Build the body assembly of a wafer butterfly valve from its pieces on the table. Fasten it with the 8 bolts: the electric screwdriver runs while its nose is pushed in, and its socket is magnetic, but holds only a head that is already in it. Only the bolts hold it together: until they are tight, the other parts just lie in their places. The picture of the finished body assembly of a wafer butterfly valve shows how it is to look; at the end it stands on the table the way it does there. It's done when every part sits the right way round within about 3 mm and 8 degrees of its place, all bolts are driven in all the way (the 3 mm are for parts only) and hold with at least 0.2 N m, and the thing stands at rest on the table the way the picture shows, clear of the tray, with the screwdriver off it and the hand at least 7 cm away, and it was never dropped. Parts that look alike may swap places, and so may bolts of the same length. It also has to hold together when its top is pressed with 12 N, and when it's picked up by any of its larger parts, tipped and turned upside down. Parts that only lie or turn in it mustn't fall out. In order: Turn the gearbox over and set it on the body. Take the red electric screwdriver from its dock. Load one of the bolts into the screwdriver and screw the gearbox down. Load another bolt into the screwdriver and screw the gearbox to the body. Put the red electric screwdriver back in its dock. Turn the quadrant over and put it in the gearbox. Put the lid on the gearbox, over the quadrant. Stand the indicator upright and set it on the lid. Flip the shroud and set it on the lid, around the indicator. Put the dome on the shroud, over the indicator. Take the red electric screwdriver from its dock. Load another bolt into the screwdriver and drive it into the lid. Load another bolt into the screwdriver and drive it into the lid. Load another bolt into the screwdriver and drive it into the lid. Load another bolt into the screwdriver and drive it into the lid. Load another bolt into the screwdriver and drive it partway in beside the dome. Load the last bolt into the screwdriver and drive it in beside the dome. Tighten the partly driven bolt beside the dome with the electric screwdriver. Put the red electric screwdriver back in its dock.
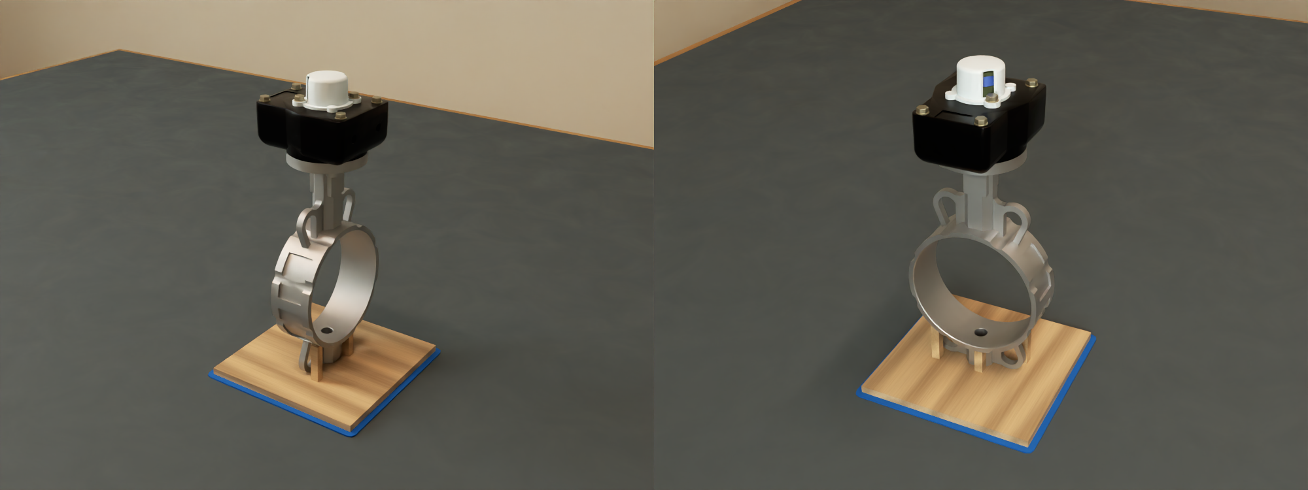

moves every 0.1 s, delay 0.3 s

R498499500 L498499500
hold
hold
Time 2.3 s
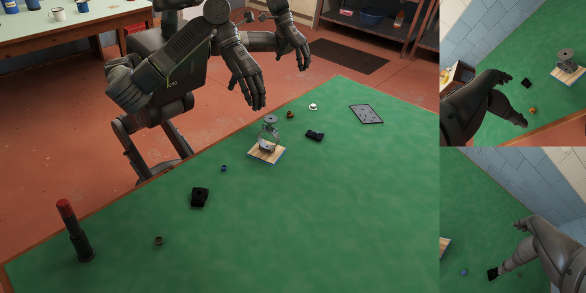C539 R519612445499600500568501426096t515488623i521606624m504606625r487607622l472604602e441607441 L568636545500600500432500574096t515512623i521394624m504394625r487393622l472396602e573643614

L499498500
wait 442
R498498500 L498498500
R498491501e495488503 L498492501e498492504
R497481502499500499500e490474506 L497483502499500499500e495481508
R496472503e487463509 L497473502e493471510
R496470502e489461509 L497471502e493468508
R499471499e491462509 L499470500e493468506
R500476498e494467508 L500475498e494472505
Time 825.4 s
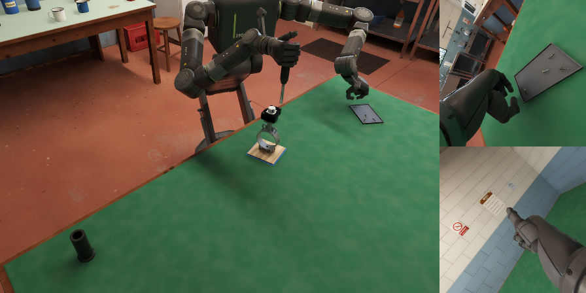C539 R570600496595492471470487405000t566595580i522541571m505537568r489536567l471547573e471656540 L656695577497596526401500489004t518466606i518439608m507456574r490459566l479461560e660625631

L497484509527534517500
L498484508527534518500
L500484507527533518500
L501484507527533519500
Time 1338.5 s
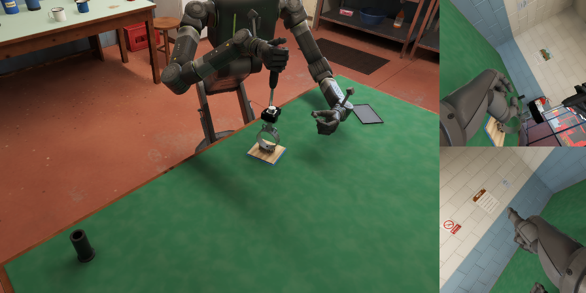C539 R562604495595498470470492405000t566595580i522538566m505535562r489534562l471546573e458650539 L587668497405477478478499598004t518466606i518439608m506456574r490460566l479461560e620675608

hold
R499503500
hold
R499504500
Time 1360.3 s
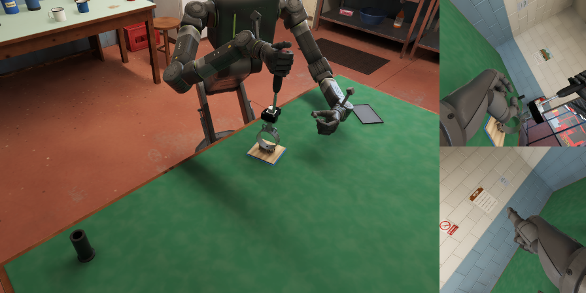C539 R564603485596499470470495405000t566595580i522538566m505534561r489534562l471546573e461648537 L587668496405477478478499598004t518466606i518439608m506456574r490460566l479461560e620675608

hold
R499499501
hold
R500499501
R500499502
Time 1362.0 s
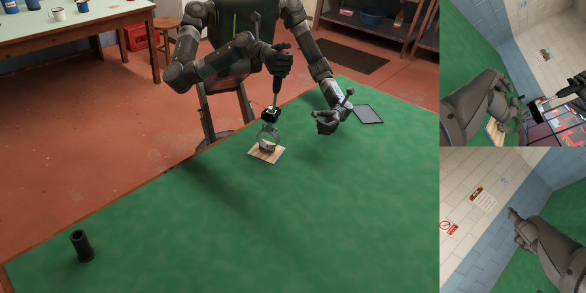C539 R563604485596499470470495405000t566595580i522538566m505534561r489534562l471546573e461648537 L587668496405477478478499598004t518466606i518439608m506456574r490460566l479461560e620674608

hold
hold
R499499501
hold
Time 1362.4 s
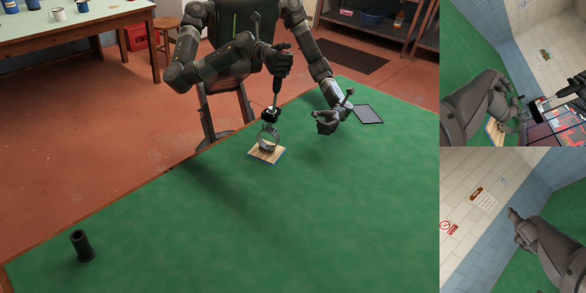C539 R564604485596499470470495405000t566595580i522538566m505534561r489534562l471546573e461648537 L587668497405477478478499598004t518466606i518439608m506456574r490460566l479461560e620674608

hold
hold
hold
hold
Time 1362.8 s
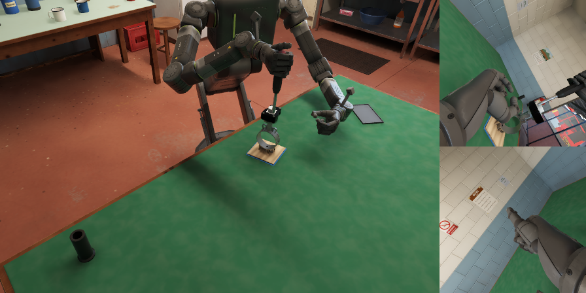C539 R564604485596499470470495405000t566595580i522538566m505534561r489534562l471546573e461648537 L587668497405477478478499598004t518466606i518439608m506456574r490460566l479461560e620674608

hold
hold
hold
hold
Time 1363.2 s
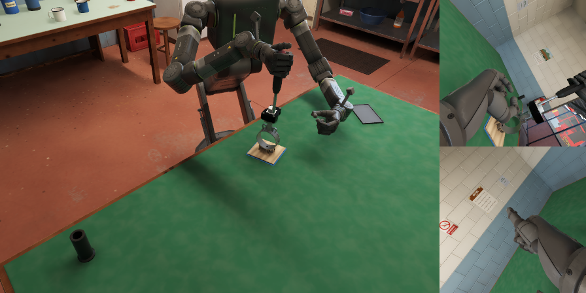C539 R563604485596499470470495405000t566595580i522538566m505534561r489534562l471546573e461648537 L587668497405477478478499598004t518466606i518439608m506456574r490460566l479461560e620674608

hold
hold
hold
hold
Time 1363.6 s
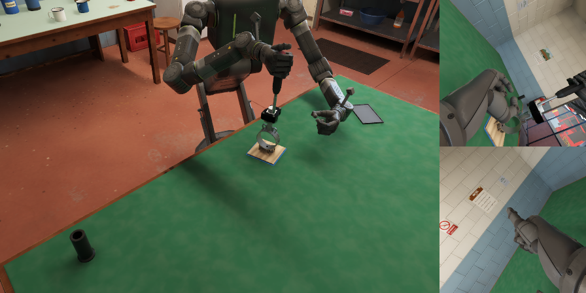C539 R563604485596499470470495405000t566595580i522538566m505534561r489534562l471546573e461649538 L587668496405477478478499598004t518466606i518439608m506456574r490460566l479461560e620675608

hold
hold
hold
hold
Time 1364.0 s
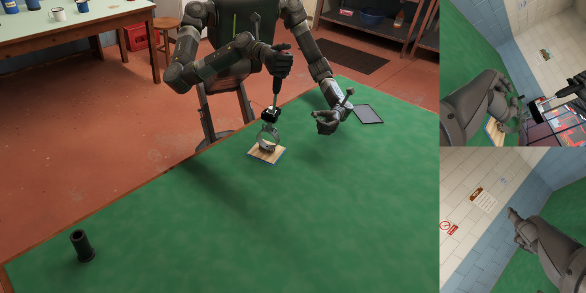C539 R563604485596498470470495405000t566595580i522538566m505534561r489534562l471546573e461649538 L587668496405477478478499598004t518466606i518439608m506456574r490460566l479461560e620675608

hold
hold
hold
hold
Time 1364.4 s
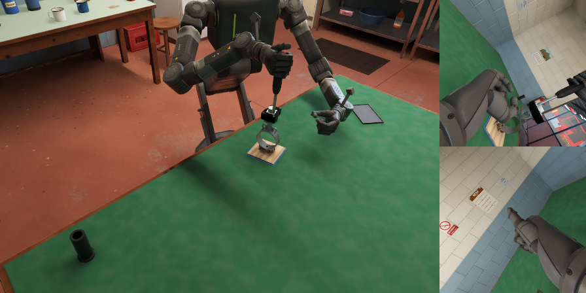C539 R563604485596498470470495405000t566595580i522538566m505534561r489534562l471546573e461649538 L587668496405477478478499598004t518466606i518439608m506456574r490460566l479461560e620675608

hold
hold
hold
hold
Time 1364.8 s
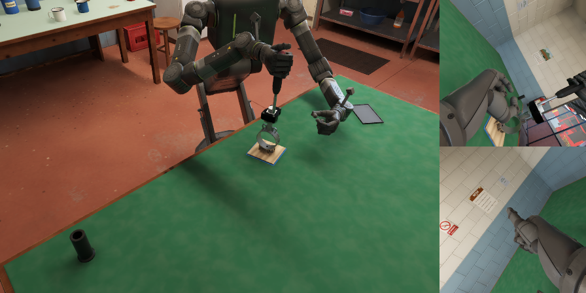C539 R563604485596498470470495405000t566595580i522538566m505534561r489534562l471546573e461649538 L587668496405477478478499598004t518466606i518439608m506456574r490460566l479461560e620675608

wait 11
R500499501
R500500501
R500501501
R500502501
R500503500
hold
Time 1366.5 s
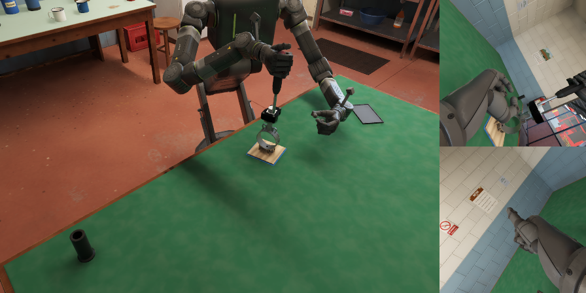C539 R563604485596498470470495405000t566595580i522538566m505534561r489534562l471546573e461649538 L587668496405477478478499598004t518466606i518439608m506456574r490460566l479461560e620675608

R500503500
hold
hold
R500503500
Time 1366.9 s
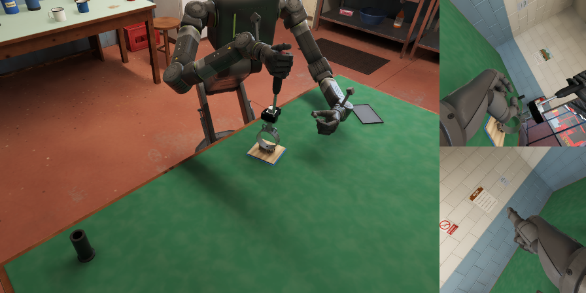C539 R564605485596499471471495405000t566595580i522538566m505534561r489534562l471546573e461649538 L587668497405477478478499598004t518466606i518439608m506456574r490460566l479461560e620674608

hold
R499503501
R499503501
hold
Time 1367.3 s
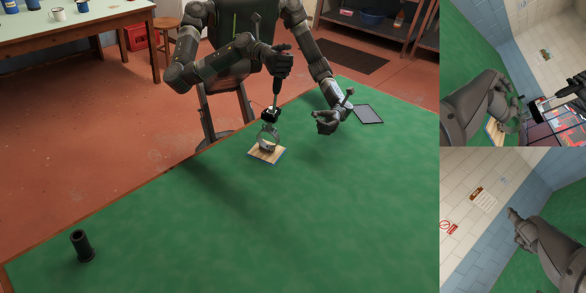C539 R564605485596499471471495405000t566595580i522538566m505534561r489534562l471546573e461649538 L587668497405477478478499598004t518466606i518439608m506456574r490460566l479461560e620674608

hold
hold
R499503500
hold
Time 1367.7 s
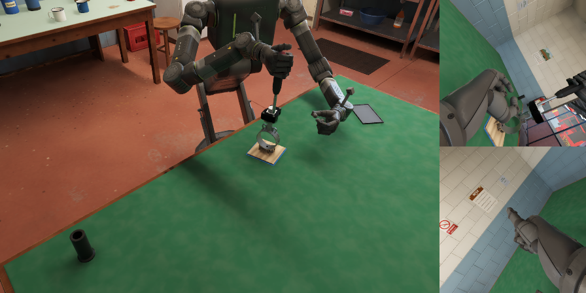C539 R564605485596499471471494405000t566595580i522538566m505534561r489534562l471546573e461649538 L587668497405477478478499598004t518466606i518439608m506456574r490460566l479461560e620674608

hold
hold
hold
R499504500
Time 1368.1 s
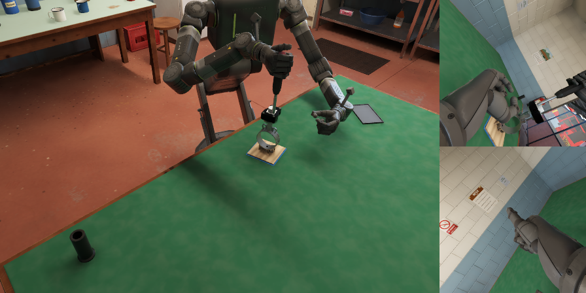C539 R564605485596499471471494405000t566595580i522538566m505534561r489534562l471546573e461649538 L587668497405477478478499598004t518466606i518439608m506456574r490460566l479461560e620674608

hold
hold
hold
hold
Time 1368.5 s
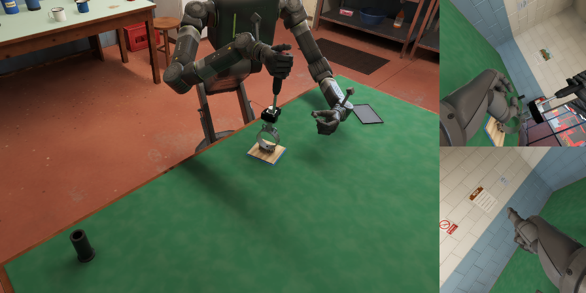C539 R564605485596499471471494405000t566595580i522538566m505534561r489534562l471546573e461649538 L587668497405477478478499598004t518466606i518439608m506456574r490460566l479461560e620674608

hold
hold
R499504500
hold
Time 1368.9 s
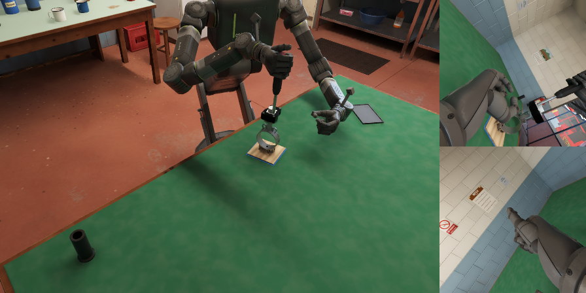C539 R564605485596499471471494405000t566595580i522538566m505534561r489534562l471546573e461649538 L587668497405477478478499598004t518466606i518439608m506456574r490460566l479461560e620674608

hold
hold
hold
hold
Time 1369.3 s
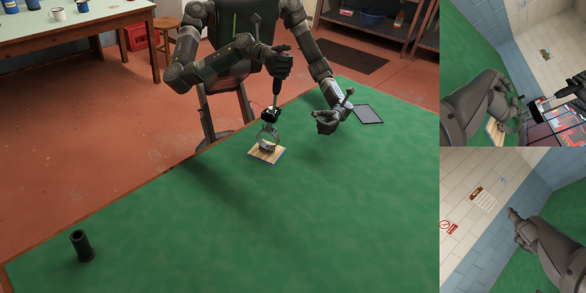C539 R564605485596499471471495405000t566595580i522538566m505534561r489534562l471546573e461649538 L587668497405477478478499598004t518466606i518439608m506456574r490460566l479461560e620674608

hold
hold
R500504500
hold
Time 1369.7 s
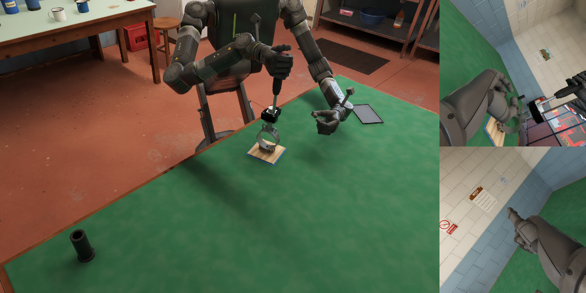C539 R564605485596499471471495405000t566595580i522538566m505534561r489534562l471546573e461649538 L587668497405477478478499598004t518466606i518439608m506456574r490460566l479461560e620674608

hold
R499503501
hold
hold
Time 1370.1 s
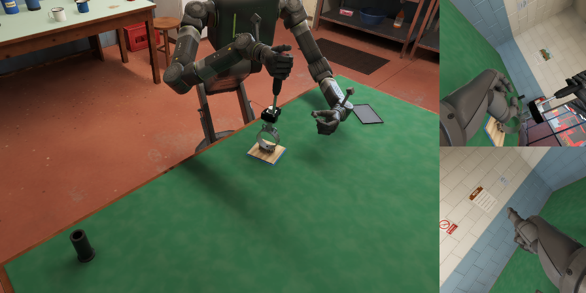C539 R564606485596499471471495405000t566595580i522538566m505534561r489534562l471546573e461649538 L587667497405477478478499598004t518466606i518439608m506456574r490460566l479461560e620674608

R499504500
hold
hold
hold
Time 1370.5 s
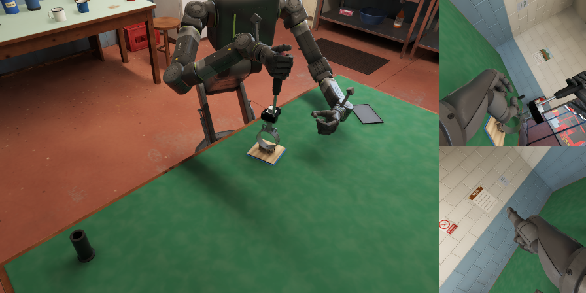C539 R564606485596499471471494405000t566595580i522538566m505534561r489534562l471546573e461649538 L587668497405477478478499598004t518466606i518439608m506456574r490460566l479461560e620674608

Ri501501496m501503496
hold
hold
hold
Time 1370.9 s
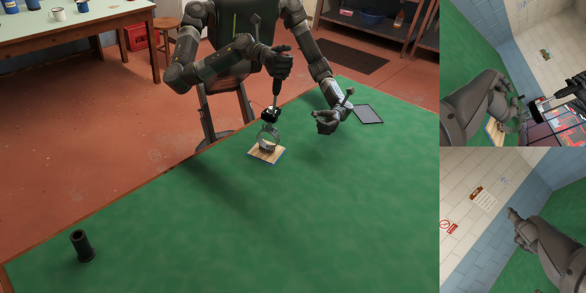C539 R564606485596499471471494405000t566595580i522537566m505534561r489534562l471546573e461650538 L587667497405477478478499598004t518466606i518439608m506456574r490460566l479461560e620674608

R499501500
R499500500
R499499500
R499499500
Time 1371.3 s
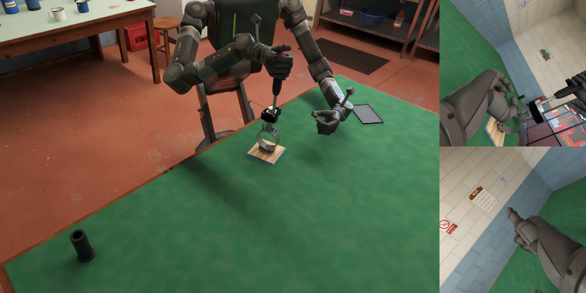C539 R564606485596499471471495405000t566595580i522537565m505534561r489534562l471546573e461650538 L587668497405477478478499598004t518466606i518439608m506456574r490460566l479461560e620674608

hold
R499502500
R500504501
R500504501
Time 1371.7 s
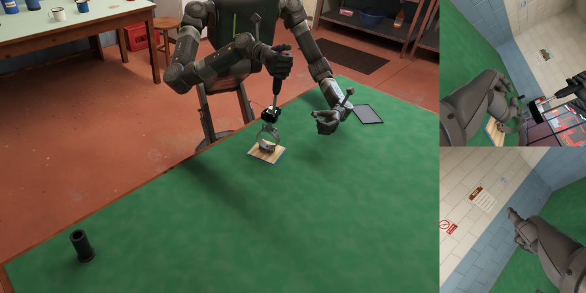C539 R564605485596499470470495405000t566595580i522537565m505534561r489534561l471546573e461649538 L587667496405477478478499598004t518466606i518439608m506456574r490460566l479461560e620674608

R500504501
R499503500m500503496
R499502500500500500500r499502497
R499500500
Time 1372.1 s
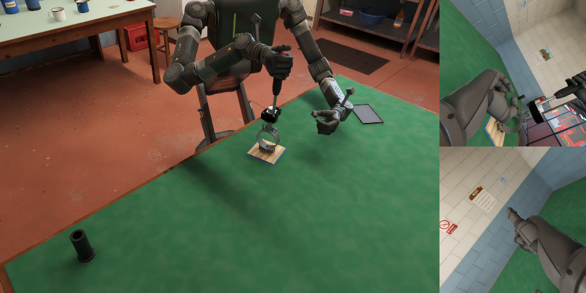C539 R564606485596499471471495405000t566595580i522537565m505534560r489534561l471546573e461650538 L587667497405477478478499598004t518466606i518439608m506456574r490460566l479461560e620674608

R499499500
R499498500
R499498500
hold
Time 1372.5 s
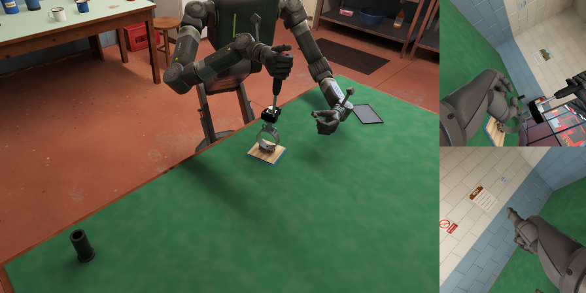C539 R564606485596500471471495404000t567595580i522537565m505534560r488533561l471546573e461650538 L587668497405477478478499598004t518466606i518439608m506456574r490460566l479461560e620674608

hold
hold
hold
hold
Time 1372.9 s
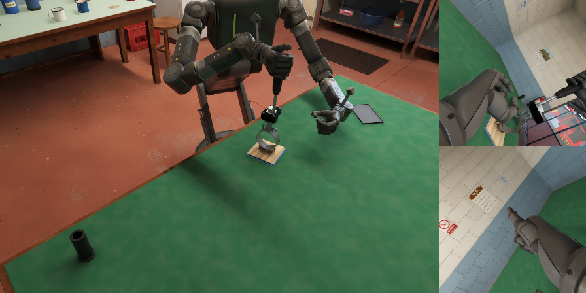C539 R564605485596499471471495404000t567595580i522537565m505534560r488533561l471546573e461649538 L587667496405477478478499598004t518466606i518439608m506456574r490460566l479461560e620674608

R499498501
R499497501
R499493501
R499488501
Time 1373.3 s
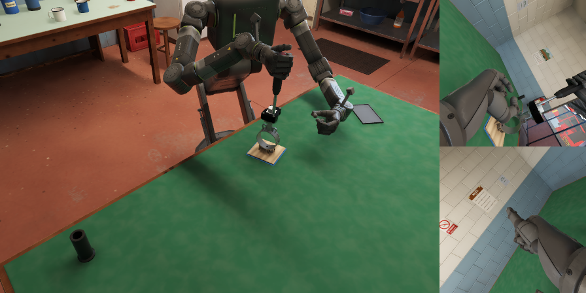C539 R564605485596499471471495404000t567595580i522537565m505534560r488533561l471546573e461649538 L587667497405477478478499598004t518466606i518439608m506456574r490460566l479461560e620674608

R499484502r500502497e501490495
R500486502
R500491502
R500495501
hold
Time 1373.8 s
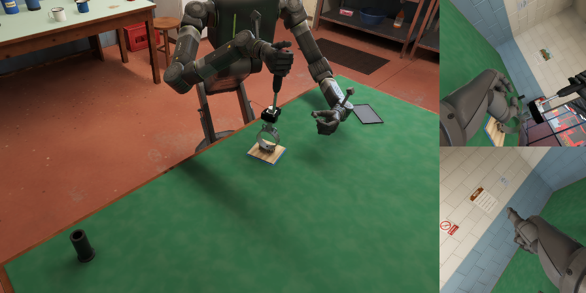C539 R563602485596499471471495405000t566595580i522537565m505534560r488533561l471546573e461648537 L587667496405477478478499598004t518466606i518439608m506456574r490460566l479461560e620675608

hold
hold
hold
hold
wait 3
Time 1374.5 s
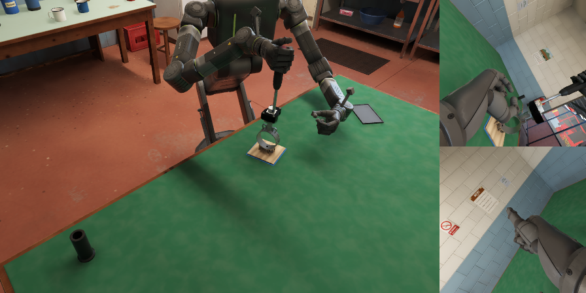C539 R564600485596499471471495404000t566595580i522537565m505534560r488533561l471546573e462646536 L587668496405477478478499598004t518466606i518439608m506456574r490460566l479461560e620675608

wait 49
R500497502
R500492502
R500487502
R499482501e501488495
R499482501
R499484501
R500488501
